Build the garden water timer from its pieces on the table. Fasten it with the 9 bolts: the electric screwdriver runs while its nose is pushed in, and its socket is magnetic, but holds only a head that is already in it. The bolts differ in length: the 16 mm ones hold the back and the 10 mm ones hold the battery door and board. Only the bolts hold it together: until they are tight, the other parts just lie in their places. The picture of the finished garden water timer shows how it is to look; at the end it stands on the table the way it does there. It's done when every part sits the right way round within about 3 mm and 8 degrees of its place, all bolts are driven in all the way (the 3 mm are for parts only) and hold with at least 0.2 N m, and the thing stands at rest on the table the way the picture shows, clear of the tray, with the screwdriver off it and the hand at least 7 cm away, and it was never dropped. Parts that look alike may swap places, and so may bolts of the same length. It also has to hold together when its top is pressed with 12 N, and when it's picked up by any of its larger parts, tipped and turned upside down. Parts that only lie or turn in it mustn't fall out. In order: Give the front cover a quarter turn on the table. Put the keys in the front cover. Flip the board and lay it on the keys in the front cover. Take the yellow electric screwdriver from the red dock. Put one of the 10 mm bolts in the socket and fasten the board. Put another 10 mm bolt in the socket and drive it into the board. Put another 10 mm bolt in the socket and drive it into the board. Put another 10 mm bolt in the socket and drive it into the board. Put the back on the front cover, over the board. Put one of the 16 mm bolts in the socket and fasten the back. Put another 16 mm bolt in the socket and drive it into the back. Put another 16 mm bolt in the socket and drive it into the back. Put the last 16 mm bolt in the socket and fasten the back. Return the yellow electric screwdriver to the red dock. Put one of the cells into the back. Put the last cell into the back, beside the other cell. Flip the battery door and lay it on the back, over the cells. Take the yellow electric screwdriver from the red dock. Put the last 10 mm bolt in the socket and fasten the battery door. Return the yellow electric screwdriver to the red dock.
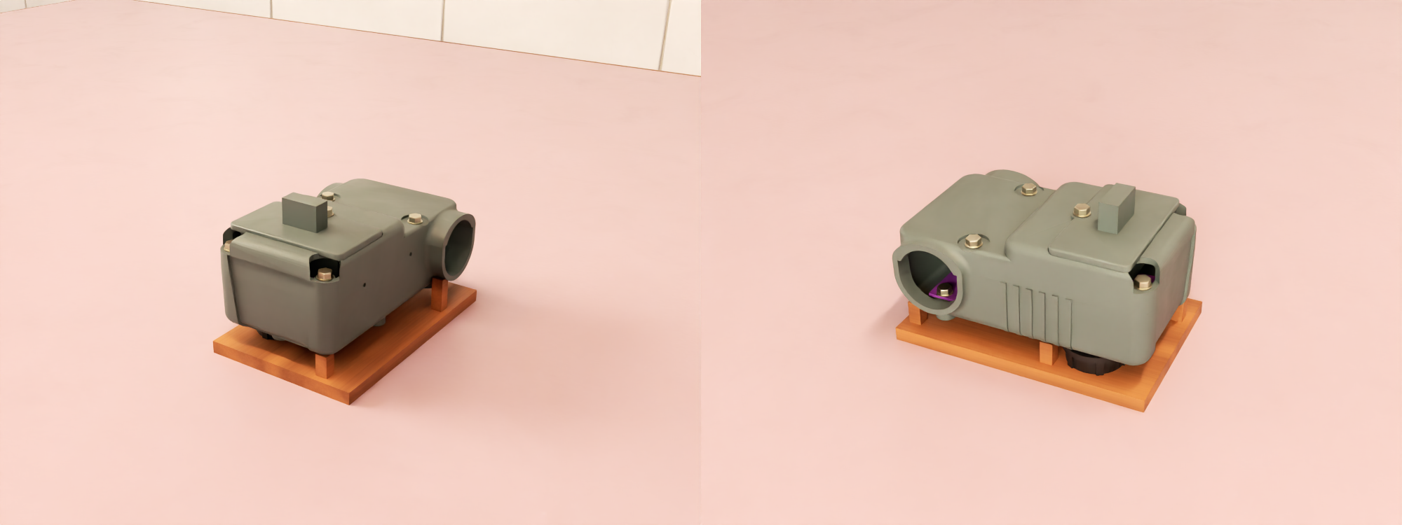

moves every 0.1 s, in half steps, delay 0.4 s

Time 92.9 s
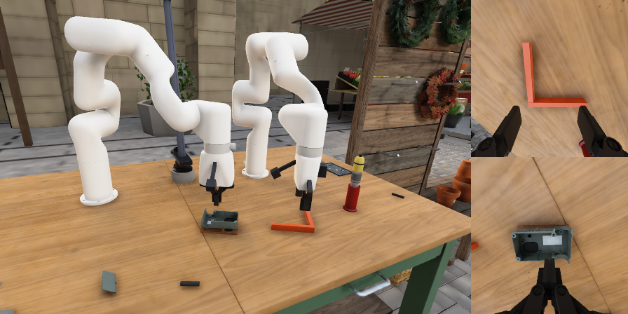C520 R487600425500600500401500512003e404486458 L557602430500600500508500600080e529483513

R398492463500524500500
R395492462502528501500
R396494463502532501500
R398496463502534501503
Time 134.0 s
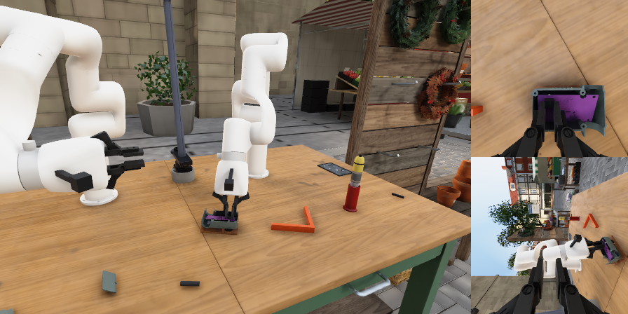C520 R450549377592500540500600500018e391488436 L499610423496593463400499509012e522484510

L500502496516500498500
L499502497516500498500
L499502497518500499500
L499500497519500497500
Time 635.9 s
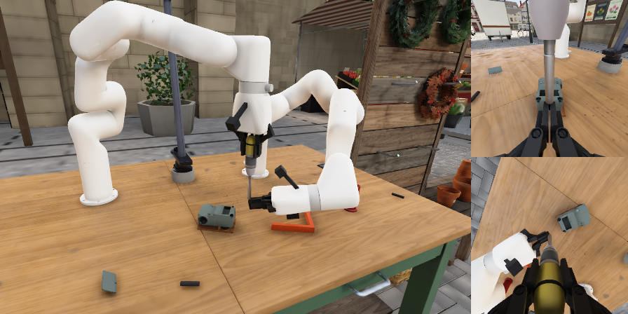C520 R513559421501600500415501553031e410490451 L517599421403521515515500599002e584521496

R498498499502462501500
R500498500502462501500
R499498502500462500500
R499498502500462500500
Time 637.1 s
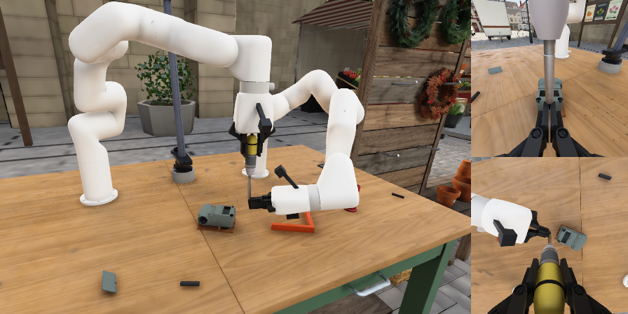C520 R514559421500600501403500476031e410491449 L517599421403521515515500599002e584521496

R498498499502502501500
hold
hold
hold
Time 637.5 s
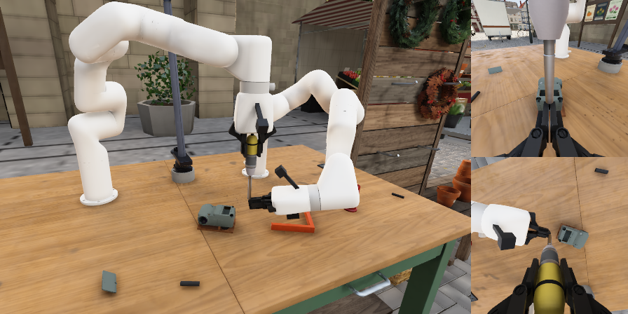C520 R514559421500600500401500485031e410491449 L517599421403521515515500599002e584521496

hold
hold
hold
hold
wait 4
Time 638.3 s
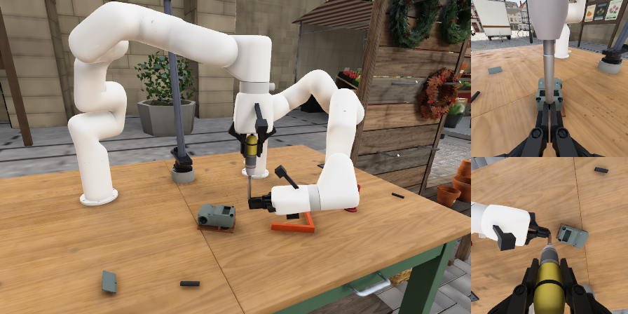C520 R514559421501600501401501485031e410491449 L517599421403521515515500599002e584521496

R500498500
hold
hold
L500500500500500500518
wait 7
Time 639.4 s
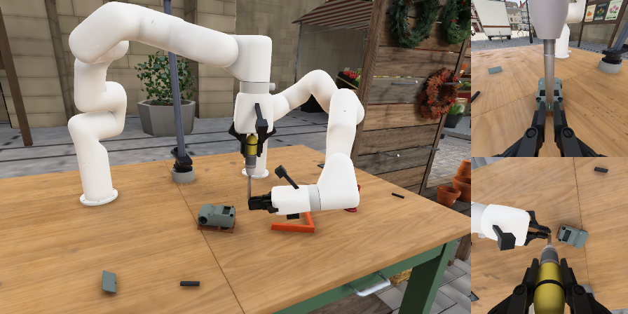C520 R514559421500600501401500485031e411491449 L517599421403521515515500599016e584521496

R500498500 L500500500500500500517
L504508500
L510518498500500500539
R494496504500506500500 L504530500500500496500
R485496511500512500500 L490536502498500488540
R475498518500520500500 L473534506497500481535
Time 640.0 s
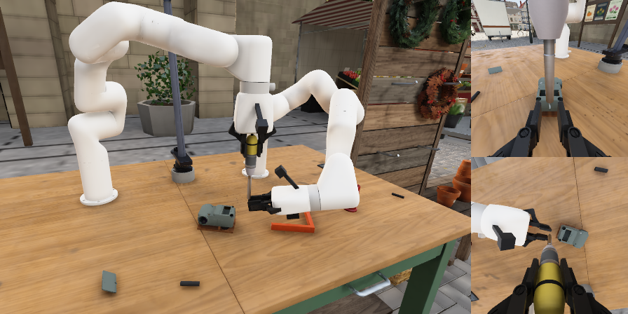C520 R514559421500600501401500485031e411491449 L517600421403521515515500599024e584521496

R468504525500526500500 L464530509497500477529
R465514526500528500500 L457524510497500481500
R466522523500524500500 L459518509498500488500
R473526517500520500500 L465514505
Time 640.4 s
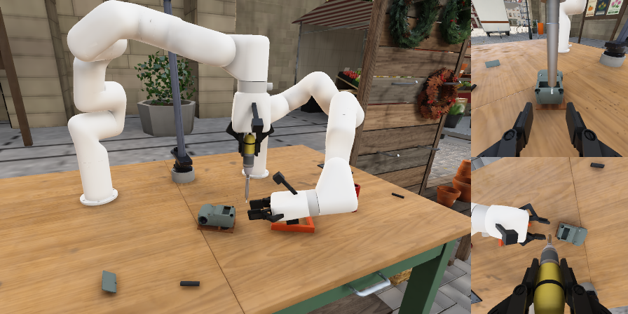C520 R511558422500600501400500491031e409490450 L516606421405526514515500599054e584523494

R484520513500514500500 L464510504499500497500
R492510509 L469510506
L474508504
L482504501
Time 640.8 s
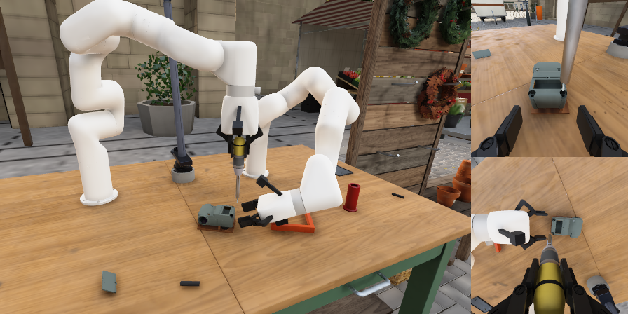C520 R504562427500600501401500510031e402486454 L508611423408537514515500599078e580518493

hold
R500500500
L502498501500498500460
L500498500500500500460
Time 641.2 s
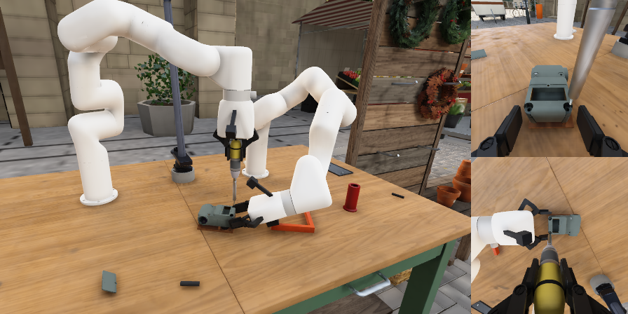C520 R503564429501600501401500515031e400485456 L502613424408537514515500599078e579518491

L500500500500500500460
L500500500500500500460
L502502501500500500460
L500502500500500500460
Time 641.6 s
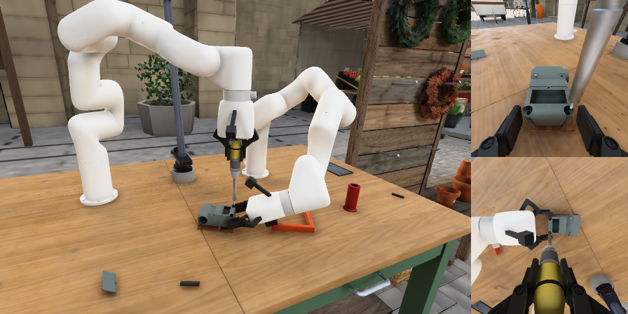C520 R503565429500600501401500515031e400485456 L501613424408537514515500599074e579518491

L500502500500500500460
hold
hold
hold
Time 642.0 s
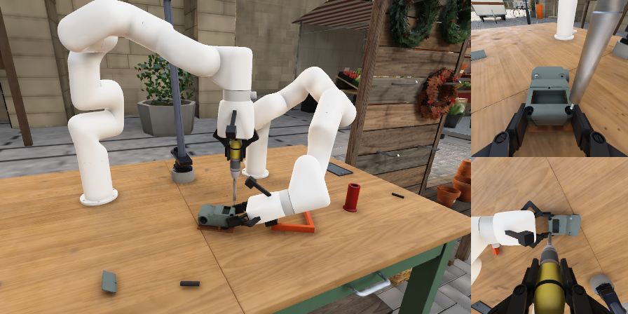C520 R503565429500600501401500515031e400485456 L501613424408537514515500599061e579518491

hold
hold
hold
hold
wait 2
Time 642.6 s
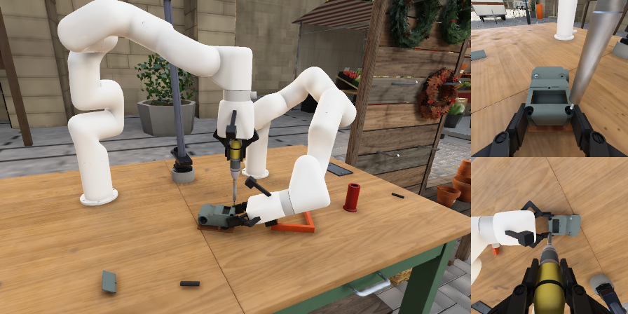C520 R503565429500600501401500515031e400485456 L501613424408537514515500599061e579518491

hold
hold
hold
hold
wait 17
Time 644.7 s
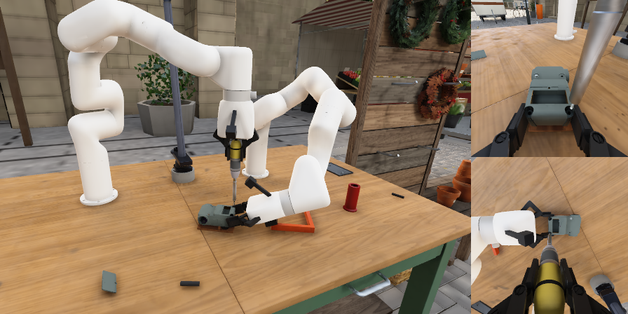C520 R503565429500600501401500515031e400485456 L501613424408537514515500599061e579518491

hold
hold
hold
hold
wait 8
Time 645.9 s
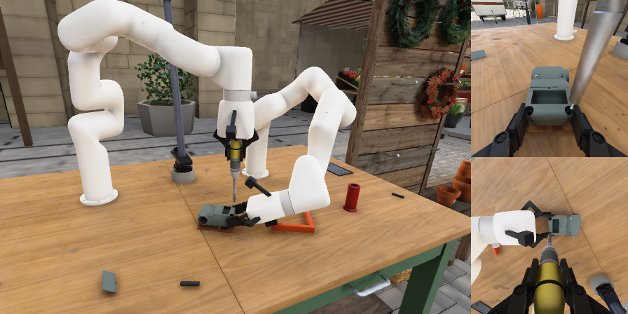C520 R503565429500600501401500515031e400485456 L501613424408537514515500599061e579518491

R500504500
R500510500
R500512500
R500508500
R500506500
R499508502
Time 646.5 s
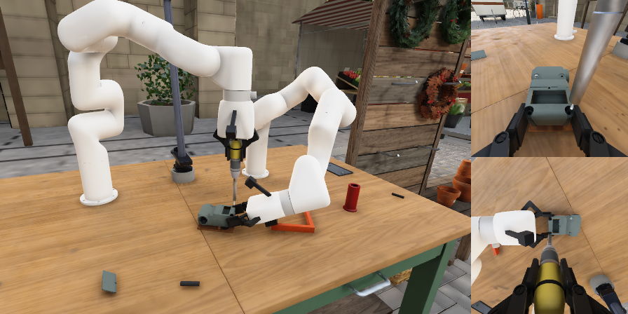C520 R503565429501600501401500515031e400485456 L501613424408537514515500599061e579518491

R499508502
R499508502
R498508499
R498508499
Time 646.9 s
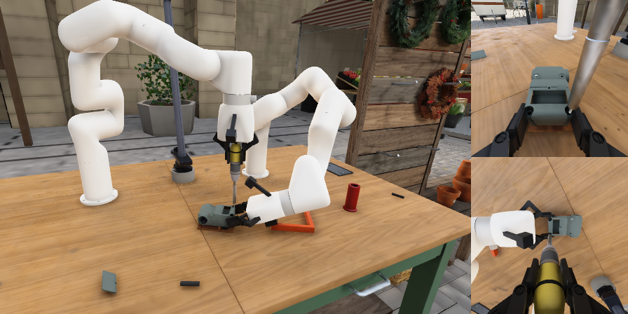C520 R503567429500600501401500515031e401485455 L501613424408537514515500599061e579518491

R501508498
R501508498
R501508498
R500500500 L500500500
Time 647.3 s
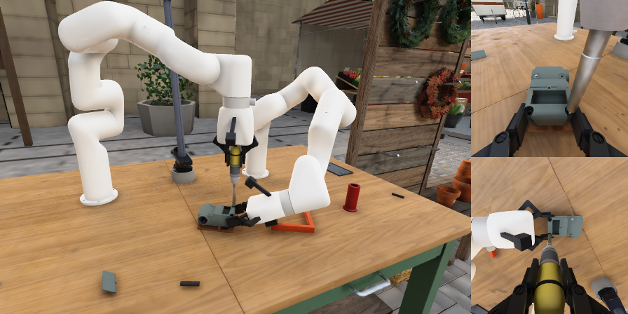C520 R502570429500600501401500514031e401486455 L501613424408537514515500599061e579518491

hold
hold
hold
hold
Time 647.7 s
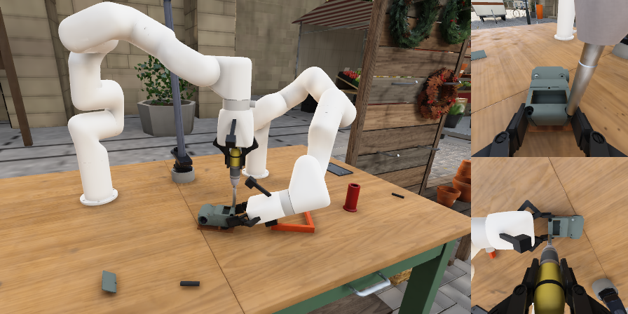C520 R503571429500600501401500514031e401486455 L501613424408537514515500599061e579518491

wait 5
R498500499
R500500496
R501500498
R501500503
hold
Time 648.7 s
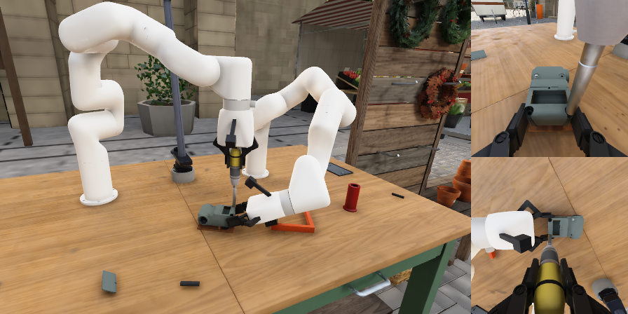C520 R503571429500600501401500515031e401486455 L501613424408537514515500599061e579518491

R497500501
R497500497
R502502496
hold
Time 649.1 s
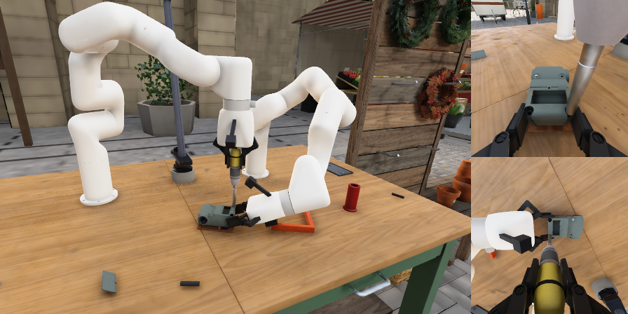C520 R503571428500600501401500515031e401486455 L501613424408537514515500599061e579518491

R499502502
R497504501
R499510502
R500512500
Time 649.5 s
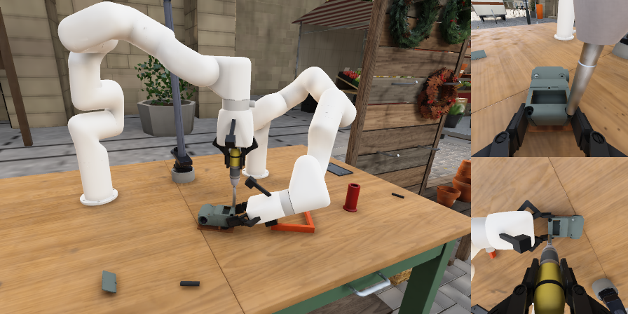C520 R503571428501600501401500515031e401486455 L501613424408537514515500599061e579518491

hold
hold
hold
hold
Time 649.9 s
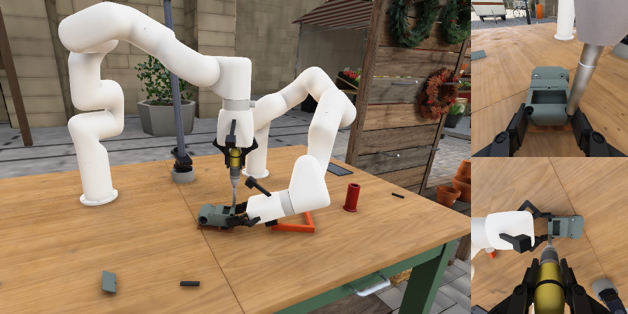C520 R503571429501600501401500515031e401486455 L501613424408537514515500599061e579518491

R498510499
hold
R497508501500502500500
R497508501
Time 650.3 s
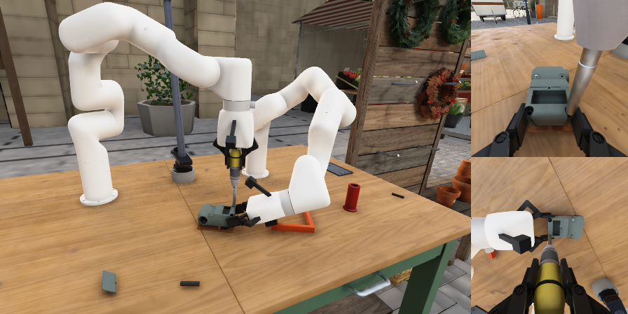C520 R503571429500600501401500514031e402486455 L501613424408537514515500599061e579518491

hold
hold
R500510500
hold
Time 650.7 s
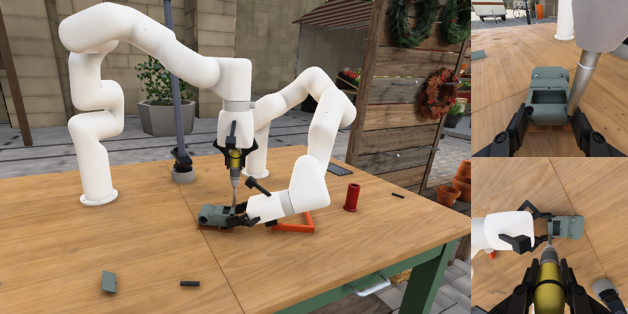C520 R503571429501600501401500515031e401486455 L501613424408537514515500599061e579518491

hold
R497508501
hold
hold
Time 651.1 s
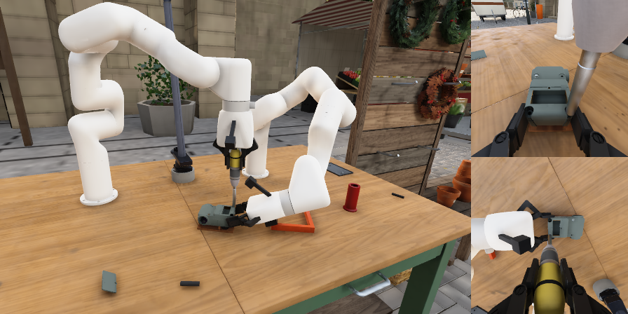C520 R503572429501600501401500515031e402486455 L501613424408537514515500599061e579518491

hold
hold
hold
hold
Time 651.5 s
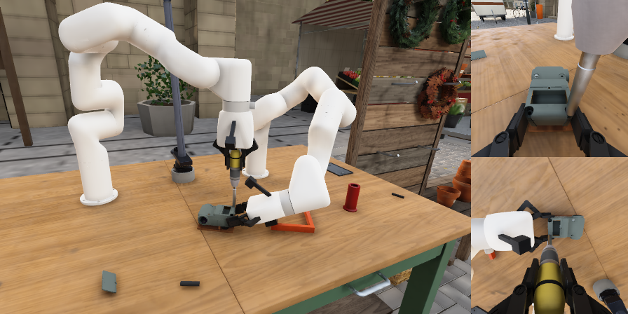C520 R503572429501600501401501515031e401486455 L501613424408537514515500599061e579518491

hold
hold
R500508500
hold
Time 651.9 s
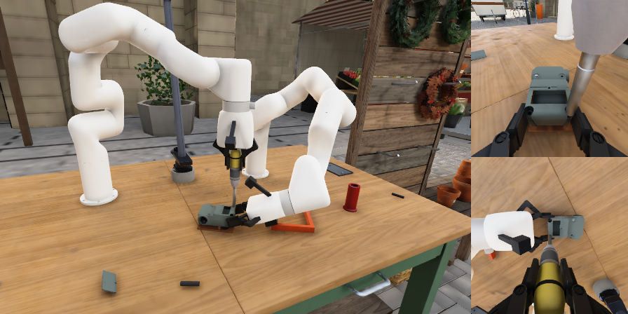C520 R503572429501600501401501515031e401486455 L501613424408537514515500599061e579518491

R499508502
hold
hold
hold
